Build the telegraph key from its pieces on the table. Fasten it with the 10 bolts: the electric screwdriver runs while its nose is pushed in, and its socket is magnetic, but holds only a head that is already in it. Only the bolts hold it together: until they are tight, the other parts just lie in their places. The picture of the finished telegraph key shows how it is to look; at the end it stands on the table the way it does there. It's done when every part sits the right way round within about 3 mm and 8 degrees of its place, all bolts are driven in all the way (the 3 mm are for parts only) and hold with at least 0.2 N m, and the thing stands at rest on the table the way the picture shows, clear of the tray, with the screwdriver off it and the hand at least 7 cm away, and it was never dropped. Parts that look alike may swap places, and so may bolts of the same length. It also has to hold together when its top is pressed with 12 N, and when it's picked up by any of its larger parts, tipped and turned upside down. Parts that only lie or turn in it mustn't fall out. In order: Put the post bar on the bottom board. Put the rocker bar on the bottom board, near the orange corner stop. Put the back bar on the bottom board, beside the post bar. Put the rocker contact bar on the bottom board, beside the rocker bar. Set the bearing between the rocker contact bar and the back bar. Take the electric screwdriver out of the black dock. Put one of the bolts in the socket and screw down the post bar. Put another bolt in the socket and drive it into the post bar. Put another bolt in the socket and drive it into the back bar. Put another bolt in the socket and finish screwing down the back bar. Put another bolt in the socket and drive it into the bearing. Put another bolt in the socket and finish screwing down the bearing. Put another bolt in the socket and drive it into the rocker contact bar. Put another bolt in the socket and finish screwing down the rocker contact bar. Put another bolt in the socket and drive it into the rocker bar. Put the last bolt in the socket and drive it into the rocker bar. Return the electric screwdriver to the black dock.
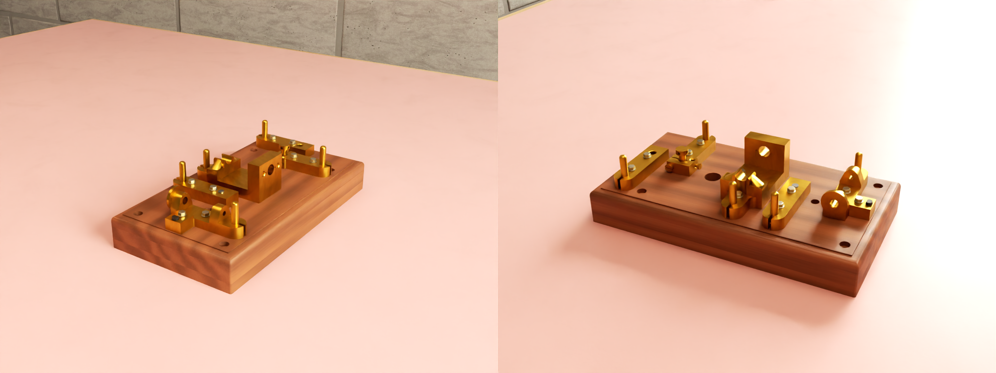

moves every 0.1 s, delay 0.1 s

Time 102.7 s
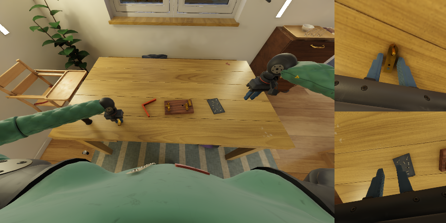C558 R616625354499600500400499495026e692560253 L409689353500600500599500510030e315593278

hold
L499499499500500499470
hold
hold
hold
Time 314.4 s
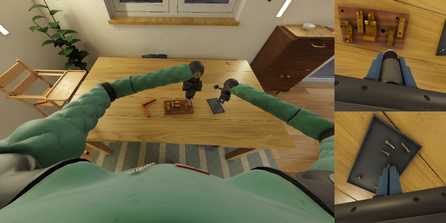C558 R605685389499600500557501582002e670604282 L537646376502600500600498495031e413611358

R483475489505493507500 L498479496501500497500
R474473481507488512500 L497465493501500491500
R466473475508485516500 L495463486499500480500
R462475472508484518500 L493472478498500467500e449529468
R460478470507483519500 L492483474498500458500
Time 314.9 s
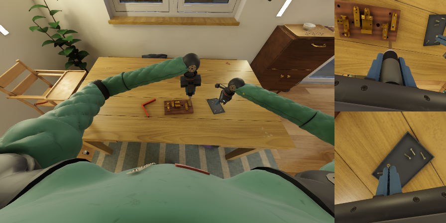C558 R591672379476597510538500593002e676598271 L536632370530596499595470495031e399613353

R458481469506483521500 L494488475498500458500
R460484468505483522500 L500494480499500466500
R462486469503483521500 L507502488499499480500
R469487475502486518500 L510507495
R477488485501491511500 L506505499500500498500
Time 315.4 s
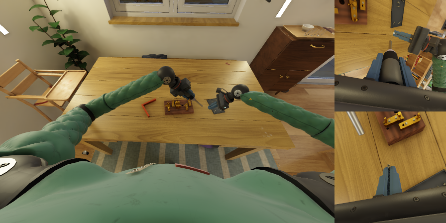C558 R570663364440580505507500600002e681597263 L538631362571571497571429497031e384632333

R486491493
R492494498500499501500
hold
hold
hold
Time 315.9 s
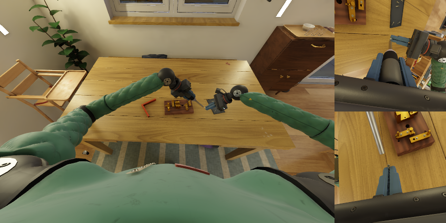C558 R567661363438578503506500600002e680598263 L538631362571570497570429497031e383632332

hold
hold
R499498499
hold
hold
hold
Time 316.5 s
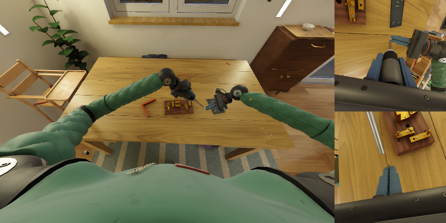C558 R568661363438578503506500600002e680598263 L538631362571570497570429497031e383632332

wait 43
L500499500
L502500501
L504502501
L505503501
L505504500
L505504499
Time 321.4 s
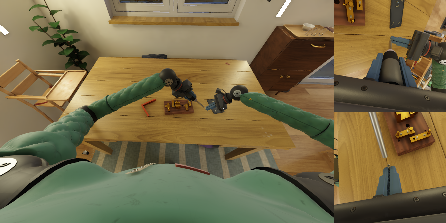C558 R568662363438578503506500600002e680598263 L540633363571570497570429497031e385633332

L504503499
R499498499 L503502499
L503502499
L503502499
L503502499
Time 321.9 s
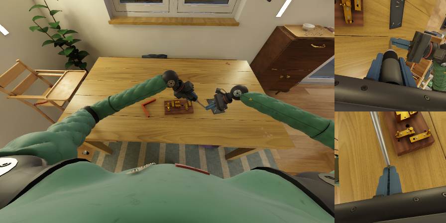C558 R568662363438579503506500600002e680598263 L542636363571570497570429497031e387634332

L504502499
L504502499
L503502499
L502502499
hold
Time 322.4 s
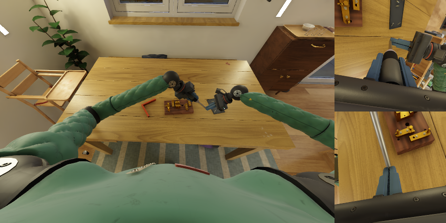C558 R568662363439579504506500600001e680598263 L544637363571570497570429497031e388635332

L500500499
L499499499
L499498499
L499498499
hold
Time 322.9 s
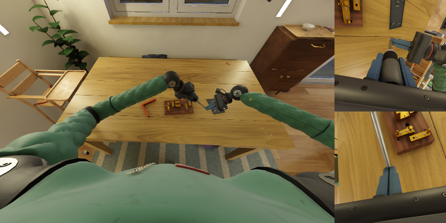C558 R568662363438579504506500600001e680598263 L543636363571570497570429497031e388635332

hold
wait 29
R498497499500500501514
R498498499500500501513 L499498499
hold
L499498499
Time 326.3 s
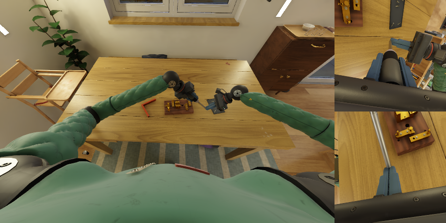C558 R567662363438578504506500600013e680598263 L543636363571570497570429497031e388635332

hold
hold
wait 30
R501496498 L497495499
R506491498 L493491499500500500500
R512489502500500497504 L486489504500500504500
